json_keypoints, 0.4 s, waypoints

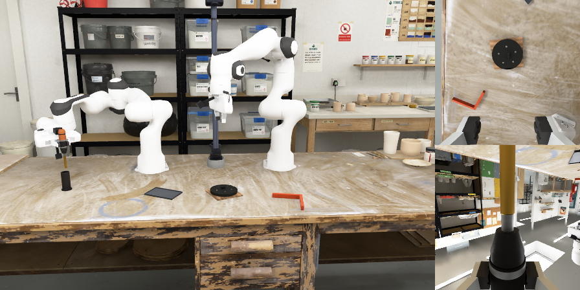R 332 -729 223, 77 60 -20, -61 79 1, 32. L 439 -4 351, 1 0 -100, -96 -28 0, 55. Camera 2013 -113 618, -97 6 -24, 6 100 0
{"right": {"points": [238.7, -800.9, 247.2, 347.5, -749.6, 222.6, 315.8, -708.6, 222.9]}, "left": {"points": [438.3, -3.9, 470.5, 403.1, -14.7, 350.4, 474.8, 6.4, 350.7]}}

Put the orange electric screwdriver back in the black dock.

{"right": {"points": [235.4, -804.7, 236.9, 341.9, -751.0, 212.3, 316.9, -717.6, 212.5]}, "left": {"points": [438.0, -3.8, 470.6, 402.9, -14.6, 350.4, 474.7, 6.5, 350.8]}}
